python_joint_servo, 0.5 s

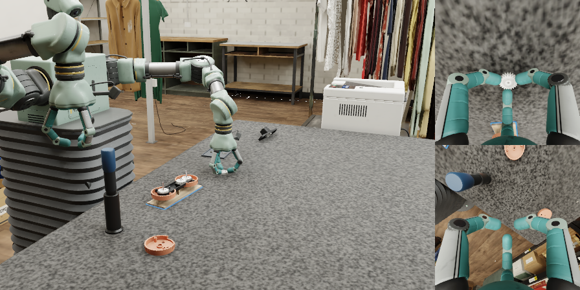R joints 131 63 -115 92 -117 127 -118, 450 -437 270, 0 0 -100, 17 -99 0, 25, tips 0 -21 133, 18 10 133, -18 10 132. L joints 93 31 -113 88 -109 82 47, 543 181 5, -1 0 -100, 96 26 -1, 26, tips 0 23 132, 18 -10 132, -17 -10 132. Torso joints 266. Base. Camera 1103 -1154 555, -38 88 -30, 92 40 0
right.servo_j([2.286, 1.105, -2.010, 1.604, -2.044, 2.208, -2.063])
right.gripper.move(0.025)
right.move_thumb(0.000, -0.021, 0.133)
right.move_index(0.018, 0.010, 0.133)
right.move_middle(-0.018, 0.010, 0.132)
left.servo_j([1.632, 0.539, -1.966, 1.534, -1.910, 1.431, 0.826])
left.gripper.move(0.026)
left.move_thumb(0.000, 0.023, 0.132)
left.move_index(0.018, -0.010, 0.132)
left.move_middle(-0.017, -0.010, 0.132)
torso.move(0.266)
base.move(0.000, 0.000, 0.000)

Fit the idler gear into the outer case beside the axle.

right.move_thumb(0.000, -0.020, 0.133)
left.servo_j([1.697, 0.544, -1.956, 1.562, -1.886, 1.488, 0.821])
left.gripper.move(0.012)
left.move_thumb(0.000, 0.019, 0.130)
left.move_index(0.012, -0.007, 0.129)
left.move_middle(-0.010, -0.006, 0.128)
